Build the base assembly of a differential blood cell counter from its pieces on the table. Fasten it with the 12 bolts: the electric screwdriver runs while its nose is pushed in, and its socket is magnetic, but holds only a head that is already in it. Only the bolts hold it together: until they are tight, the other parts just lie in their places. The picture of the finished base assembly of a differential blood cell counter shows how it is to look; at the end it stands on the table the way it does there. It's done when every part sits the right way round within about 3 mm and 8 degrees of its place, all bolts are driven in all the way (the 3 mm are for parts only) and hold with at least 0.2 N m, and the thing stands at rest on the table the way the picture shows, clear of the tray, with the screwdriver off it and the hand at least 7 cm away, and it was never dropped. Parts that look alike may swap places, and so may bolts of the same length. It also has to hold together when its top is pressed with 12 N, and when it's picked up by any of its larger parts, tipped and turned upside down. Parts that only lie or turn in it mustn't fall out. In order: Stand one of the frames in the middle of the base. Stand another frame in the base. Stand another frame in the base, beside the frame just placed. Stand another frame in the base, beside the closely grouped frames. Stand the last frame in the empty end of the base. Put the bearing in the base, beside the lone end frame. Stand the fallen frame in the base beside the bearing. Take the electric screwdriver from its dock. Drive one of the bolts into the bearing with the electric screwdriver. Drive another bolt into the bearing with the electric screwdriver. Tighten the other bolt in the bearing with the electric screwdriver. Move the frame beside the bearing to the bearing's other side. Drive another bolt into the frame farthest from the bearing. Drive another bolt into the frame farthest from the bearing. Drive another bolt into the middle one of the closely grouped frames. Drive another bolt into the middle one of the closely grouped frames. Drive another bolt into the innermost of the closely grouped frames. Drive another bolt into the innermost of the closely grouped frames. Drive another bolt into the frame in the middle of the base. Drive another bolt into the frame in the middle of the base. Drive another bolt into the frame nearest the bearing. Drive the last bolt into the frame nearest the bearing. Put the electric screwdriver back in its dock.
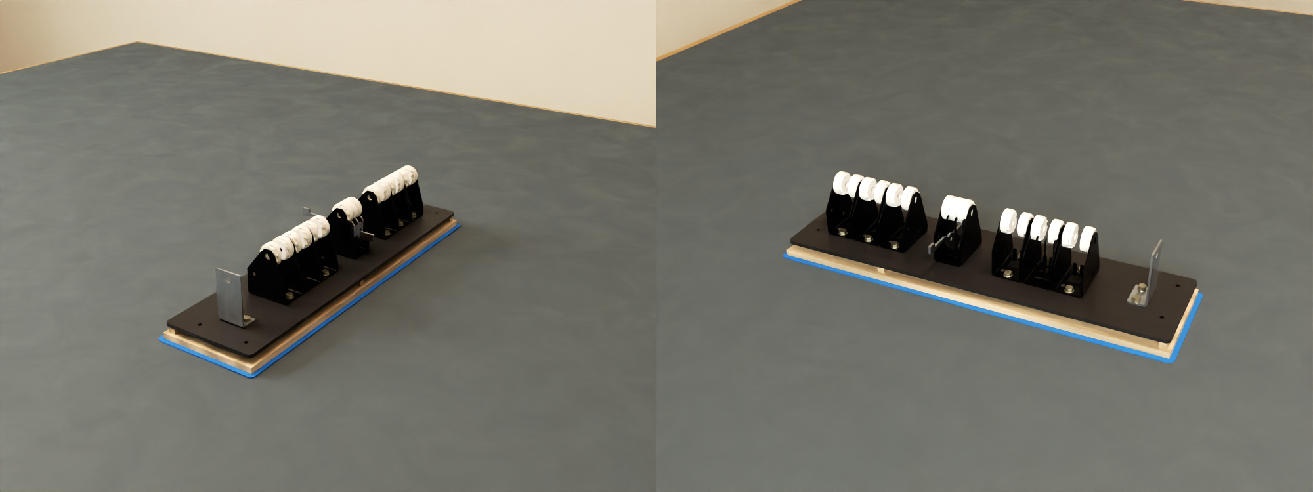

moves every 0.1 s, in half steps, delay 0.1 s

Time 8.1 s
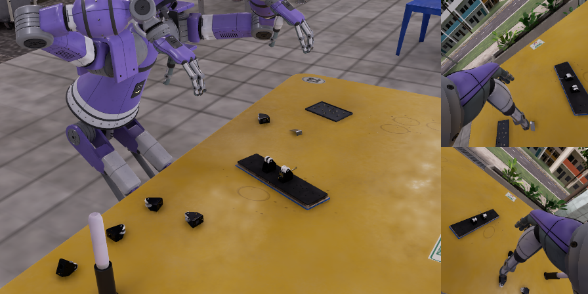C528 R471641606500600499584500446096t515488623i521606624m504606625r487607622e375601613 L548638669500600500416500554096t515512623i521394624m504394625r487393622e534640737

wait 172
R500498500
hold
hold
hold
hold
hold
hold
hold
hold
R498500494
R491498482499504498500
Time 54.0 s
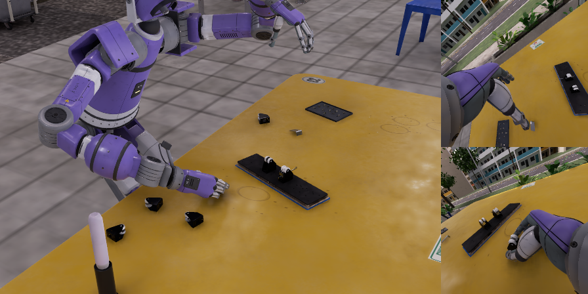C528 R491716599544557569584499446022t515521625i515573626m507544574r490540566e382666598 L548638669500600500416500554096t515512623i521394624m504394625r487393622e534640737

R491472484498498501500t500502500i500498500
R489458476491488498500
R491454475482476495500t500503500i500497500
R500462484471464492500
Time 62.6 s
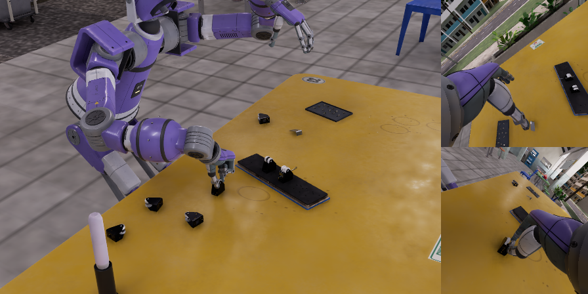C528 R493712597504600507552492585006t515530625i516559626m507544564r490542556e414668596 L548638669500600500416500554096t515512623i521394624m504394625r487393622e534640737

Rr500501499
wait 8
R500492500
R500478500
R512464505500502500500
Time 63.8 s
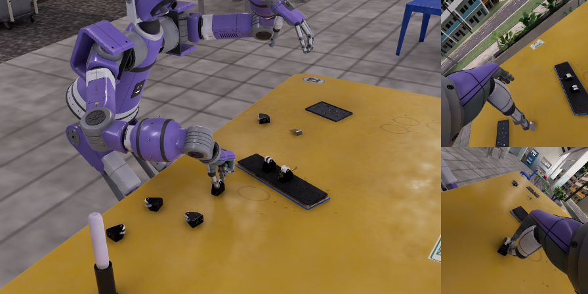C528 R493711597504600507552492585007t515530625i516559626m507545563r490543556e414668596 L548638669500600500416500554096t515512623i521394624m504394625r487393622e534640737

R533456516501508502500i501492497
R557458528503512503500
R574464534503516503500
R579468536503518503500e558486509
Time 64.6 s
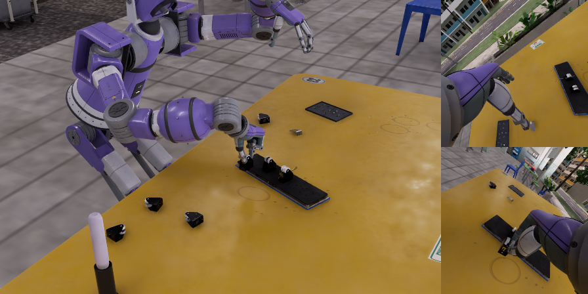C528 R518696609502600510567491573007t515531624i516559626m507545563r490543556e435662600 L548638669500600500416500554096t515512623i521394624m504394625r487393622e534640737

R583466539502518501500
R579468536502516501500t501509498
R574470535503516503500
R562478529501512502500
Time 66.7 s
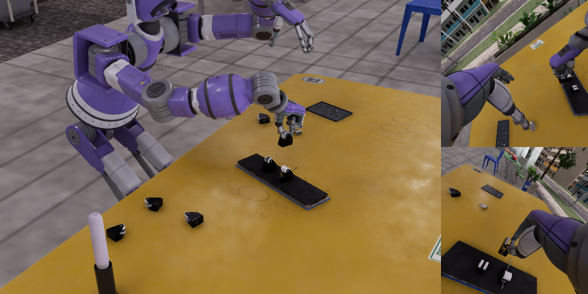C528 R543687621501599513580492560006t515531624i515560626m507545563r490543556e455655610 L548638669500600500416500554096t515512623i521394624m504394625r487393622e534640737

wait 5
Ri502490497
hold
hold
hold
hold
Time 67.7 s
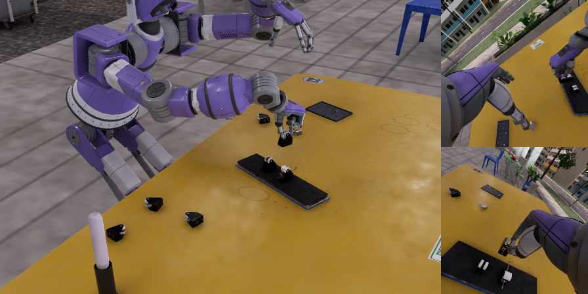C528 R543687621501599513580492560006t515531624i516560626m507545563r490543556e455655610 L548638669500600500416500554096t515512623i521394624m504394625r487393622e534640737

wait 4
R495504497
R487512489500498500500
R476522480502498501500
R468530476504496501500
R468538476504496501500
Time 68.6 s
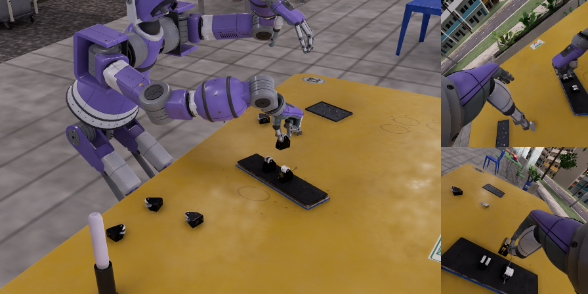C528 R540690618500599514579491561006t515531624i516560626m507545563r490543556e451658608 L548638669500600500416500554096t515512623i521394624m504394625r487393622e534640737

R476546480
R484550486501498502500
R493548496
R498544499
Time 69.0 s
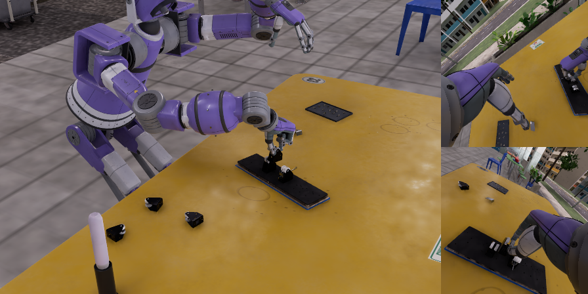C528 R535700614499599515578491562006t515531624i516560626m507545563r490543556e448663607 L548638669500600500416500554096t515512623i521394624m504394625r487393622e534640737

R500532500
R500520500
R499514502
R499510502
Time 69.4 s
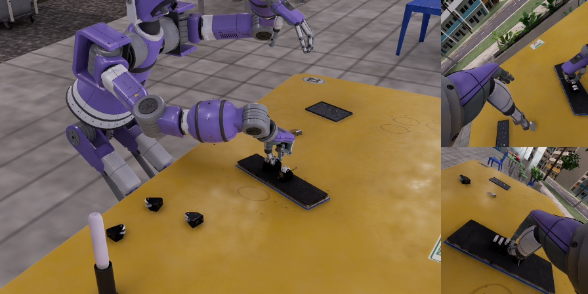C528 R535706614499599515578491562006t515531624i516560626m507545563r490543556e448666608 L548638669500600500416500554096t515512623i521394624m504394625r487393622e534640737

R499506502
hold
hold
hold
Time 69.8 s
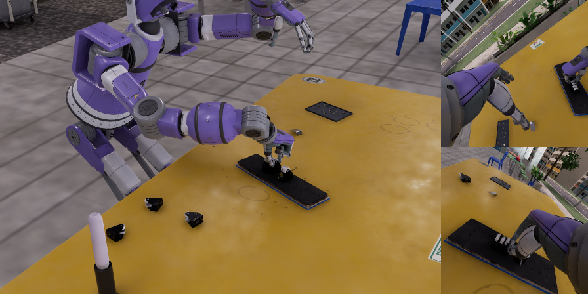C528 R535707615499599515578491562006t515531624i516560626m507545563r490543556e448666608 L548638669500600500416500554096t515512623i521394624m504394625r487393622e534640737

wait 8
Rt502509498
hold
hold
Rt501509497
hold
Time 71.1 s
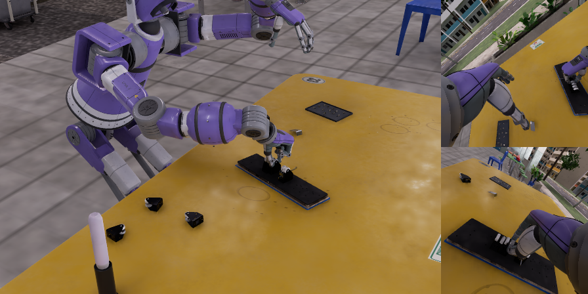C528 R535707615499599515578491562006t516531625i516560626m507545563r490543556e448666608 L548638669500600500416500554096t515512623i521394624m504394625r487393622e534640737

hold
hold
hold
Rt500508498
R501500502
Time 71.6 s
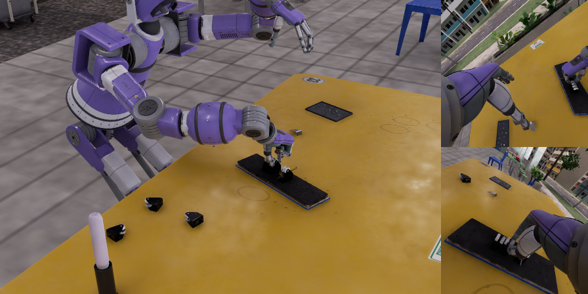C528 R535707615499599515578491562006t516531624i516560626m507545563r490543556e448666608 L548638669500600500416500554096t515512623i521394624m504394625r487393622e534640737

R501502502
R501504502
R502504501
R502504501
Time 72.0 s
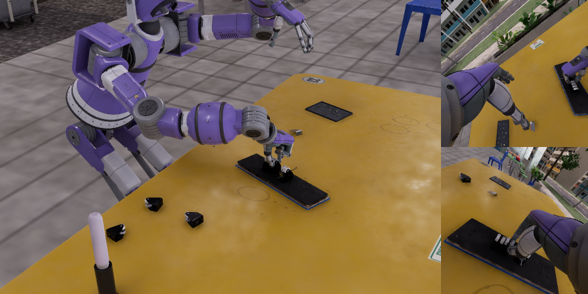C528 R535707615499599515578491562006t516531624i516559626m507545563r490543556e448666608 L548638669500600500416500554096t515512623i521394624m504394625r487393622e534640737

R502504501
hold
R500502500
R500502500
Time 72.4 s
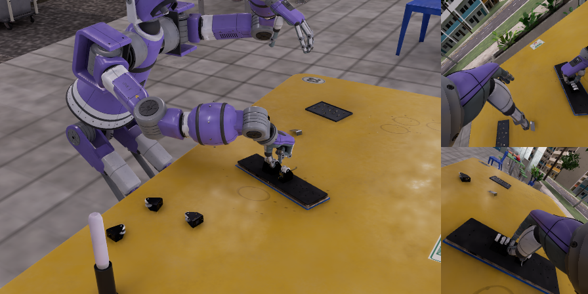C528 R535708615499599515578491562006t516531624i516559626m507545563r490543556e448667608 L548638669500600500416500554096t515512623i521394624m504394625r487393622e534640737

R500502500
R501502502
hold
R500502500
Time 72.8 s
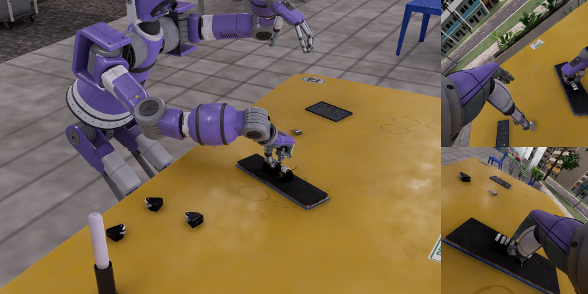C528 R535709615499599515578491562006t516531624i516559626m507545563r490543556e448667608 L548638669500600500416500554096t515512623i521394624m504394625r487393622e534640737

R500504500
hold
R500500500t501508498
hold
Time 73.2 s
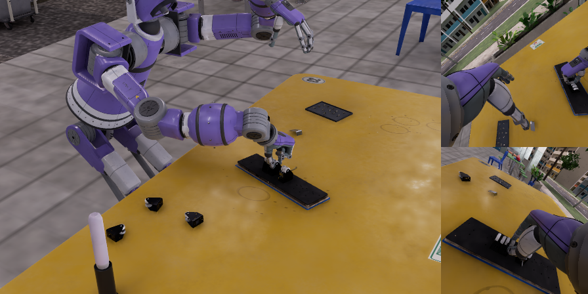C528 R535709615499599515578491562006t516531624i516559626m507545563r490543556e448667608 L548638669500600500416500554096t515512623i521394624m504394625r487393622e534640737

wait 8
Rt501505499i501495498
Rt500501500i500499500
Rt500499500i500501500
Rt500499500i500502500
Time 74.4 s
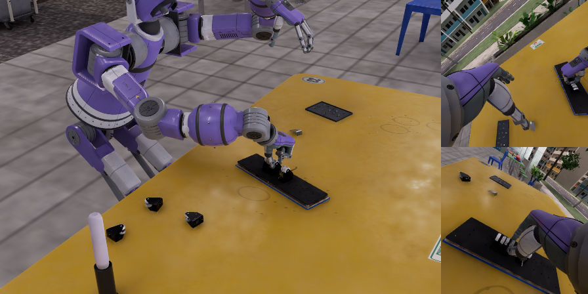C528 R535709615499599515578491562008t515530625i516560626m507545563r490543556e448667608 L548638669500600500416500554096t515512623i521394624m504394625r487393622e534640737

Rt500498500i500502500
Rt500498500i499503500
Rt500493500i499509500m500500502r500499503
Ri499507499m500498506r500499505
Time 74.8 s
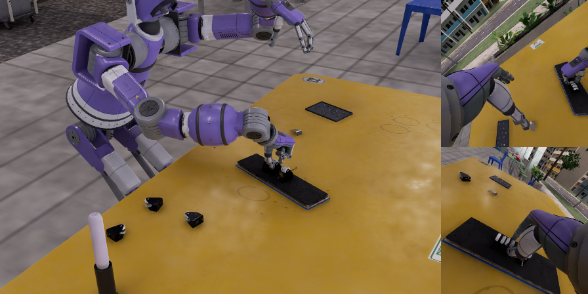C528 R535709615499599515578491562012t515527625i516563626m507545563r490543556e448667608 L548638669500600500416500554096t515512623i521394624m504394625r487393622e534640737

Rt500496500m500499504r500499506
Rt500501500m500499508r500499506
Rm500500503r500499505
hold
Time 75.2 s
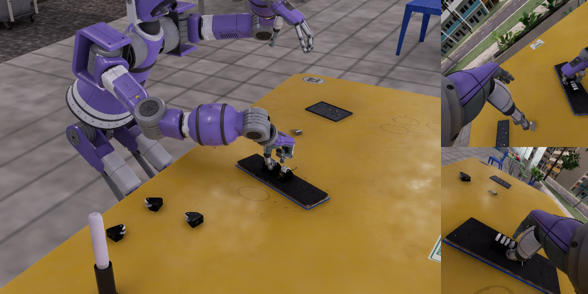C528 R535709615499599515578491562018t515523625i515569625m507543570r490541563e448667608 L548638669500600500416500554096t515512623i521394624m504394625r487393622e534640737

Rm499500502
Rr500500501
hold
Rm500500502
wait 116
R500498500
R500486500
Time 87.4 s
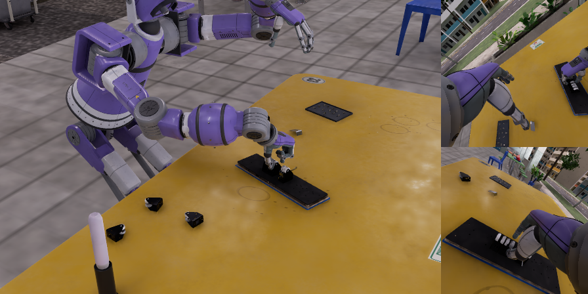C528 R535709615499599515578491562017t515524625i515570625m506543574r490541566e448667608 L548638669500600500416500554096t515512623i521394624m504394625r487393622e534640737

R499470496
R486454487495506504500
R469448478486512508500
R443464466475522515500
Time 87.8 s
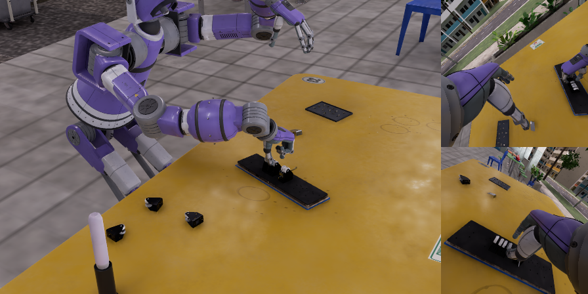C528 R534702614498599512580494560017t515524625i515570625m506543574r490541566e445663605 L548638669500600500416500554096t515512623i521394624m504394625r487393622e534640737

R424490459468528519500
R417506455466532520500
R417508455466532518500
R414506453465532516500e432476473
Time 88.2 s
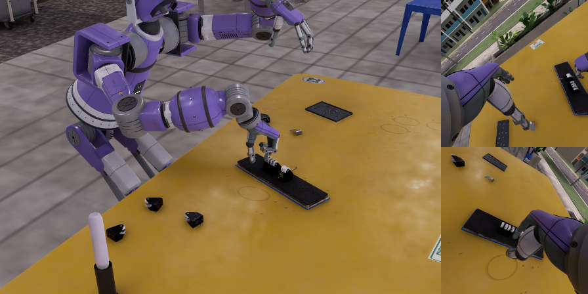C528 R518699604486599492589516542017t515524625i515570625m506543574r490541566e430659597 L548638669500600500416500554096t515512623i521394624m504394625r487393622e534640737

R414506453465534516500
R416506453466534513500
R416508453466532512500
R414508451467530509500
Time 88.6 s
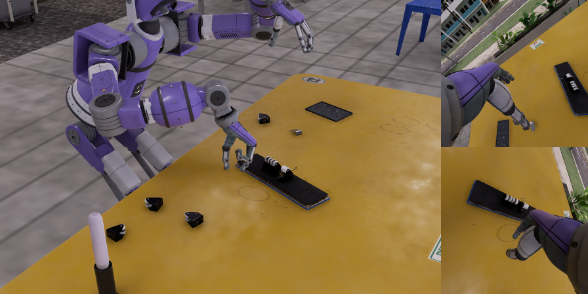C528 R500700594472592473594532513017t515524625i515570625m506543574r490541566e416656593 L548638669500600500416500554096t515512623i521394624m504394625r487393622e534640737

R414506453468528505500
R412508452469528502500
R414508453471528502500
R412508452471526500500
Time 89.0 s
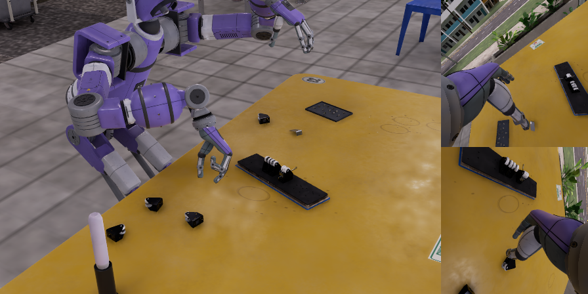C528 R481702584463584460593535486017t515524625i515570625m506543574r490541566e402655593 L548638669500600500416500554096t515512623i521394624m504394625r487393622e534640737

R412506454472524497500
R412506452474522495500
R412506452475520492500
R412506452476518490500
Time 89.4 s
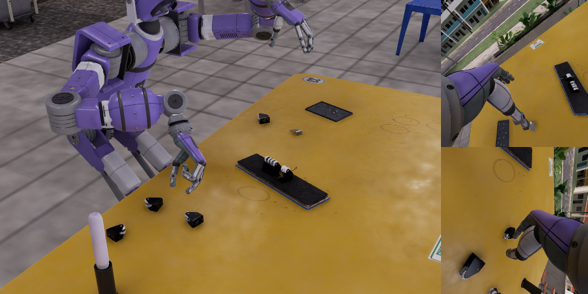C528 R463703573458576451590527465017t515524625i515570625m506543574r490541566e386653595 L548638669500600500416500554096t515512623i521394624m504394625r487393622e534640737

R412506452478518489500
R411506450480516487500
R411506450481514484500
R414506451483514484500
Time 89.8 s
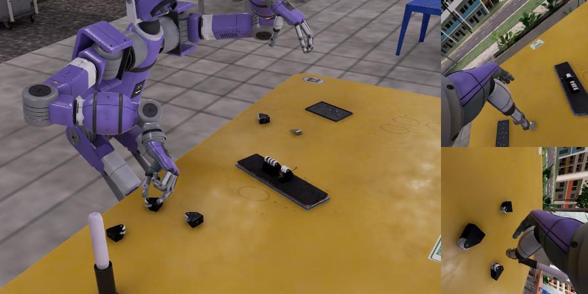C528 R445704563458572445586513451017t515524625i515570625m506543574r490541566e369647601 L548638669500600500416500554096t515512623i521394624m504394625r487393622e534640737

R419506456486512485500e436472539
R443514468490508488500
R467522480494504493500
R487518491
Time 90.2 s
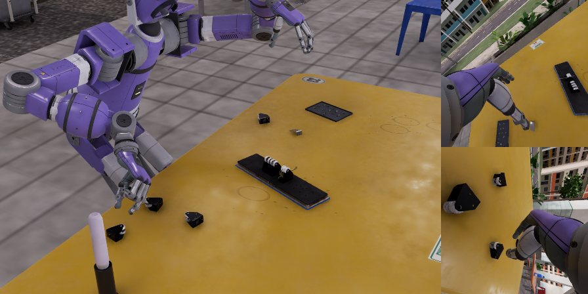C528 R430706555461571441583500444017t515524625i515570625m506543574r490541566e360643606 L548638669500600500416500554096t515512623i521394624m504394625r487393622e534641736

hold
R500502500
hold
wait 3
Le500494506
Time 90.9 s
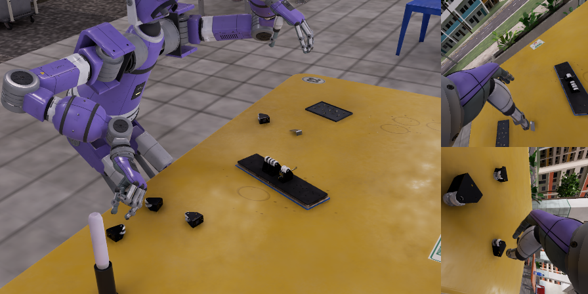C528 R430708555460570441583499444017t515524625i515570625m506543574r490541566e360643606 L548638669500600500416500554096t515512623i521394624m504394625r487393622e534641736

hold
hold
hold
hold
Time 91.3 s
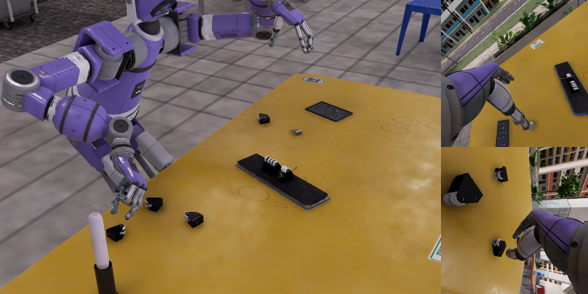C528 R430708555460570441583500444017t515524625i515570625m506543574r490541566e360642606 L548638669500600500416500554096t515512623i521394624m504394625r487393622e534640737

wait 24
R500502500
R502514501
R503528503502500499500
R501534502
